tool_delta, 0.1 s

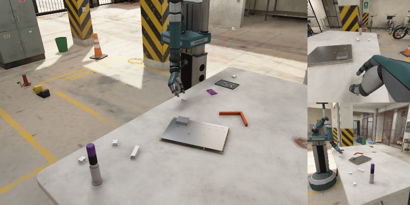R 135 722 1436, 48 78 -40, -76 14 -64, 20, tips 15 22 125, 15 71 126, 6 44 74. Base. Camera 815, -2 48 88, 100 4 0

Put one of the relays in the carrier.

R475504529500500500499t500500500i500500500m500500500 B500500500
